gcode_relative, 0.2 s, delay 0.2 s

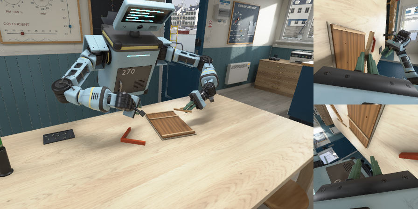R 387 -136 885, -51 67 -54, 20 -51 -83, 28. L 512 118 879, -1 -89 -46, -35 -43 83, 10. Base. Camera 1265 -634 1321, -76 54 -37, 57 82 3

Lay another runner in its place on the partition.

T1 G91 G1 X-1.3 Y-10.0 Z0.0 A-0.6 B-0.6 C0.0 S27.8
T2 G91 G1 X-7.0 Y-8.0 Z-4.7 A4.8 B-0.9 C-6.6 S0.0
